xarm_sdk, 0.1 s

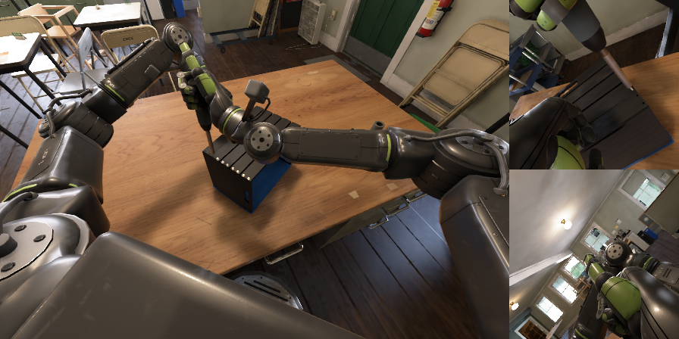R 353 307 412, -35 93 12, 93 32 18, 0, tips 64 95 80, 22 34 63, 6 32 58, -12 29 54, -28 42 70. L 477 290 221, 0 1 -100, 26 96 1, 2, tips 17 -34 106, 18 -60 108, 6 -43 74, -10 -40 66, -22 -39 59. Base. Camera 92 29 607, 56 20 -81, 35 -94 0
right.set_servo_cartesian([352.6, 307.3, 411.9, 55.5, -77.5, -125.7])
right.set_gripper_position(0)
right.move_thumb(64.4, 95.0, 80.0)
right.move_index(21.7, 33.9, 62.9)
right.move_middle(5.6, 31.6, 58.3)
right.move_ring(-11.5, 28.8, 53.8)
right.move_little(-28.1, 41.5, 70.1)
left.set_servo_cartesian([477.2, 289.9, 220.9, 179.6, 0.1, 164.8])
left.set_gripper_position(20)
left.move_thumb(17.3, -34.3, 106.3)
left.move_index(18.0, -60.0, 108.1)
left.move_middle(6.1, -43.0, 73.7)
left.move_ring(-9.6, -40.0, 66.1)
left.move_little(-21.6, -39.1, 59.3)
base.move(0.0, 0.0, 0.0)

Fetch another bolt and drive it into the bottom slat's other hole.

right.set_servo_cartesian([351.2, 307.5, 411.5, 57.3, -77.5, -127.5])
right.move_thumb(63.9, 95.2, 80.0)
right.move_index(21.7, 35.7, 61.7)
right.move_middle(5.4, 35.3, 56.1)
right.move_ring(-12.0, 31.8, 49.9)
right.move_little(-28.2, 41.3, 68.2)
left.set_servo_cartesian([477.5, 289.9, 220.6, 179.7, 0.1, 164.8])
left.set_gripper_position(18)
left.move_index(17.9, -59.7, 108.0)
left.move_middle(6.0, -43.3, 74.1)
left.move_ring(-9.7, -40.0, 66.1)
left.move_little(-21.5, -39.1, 59.4)
base.move(0.1, -0.1, 0.0)
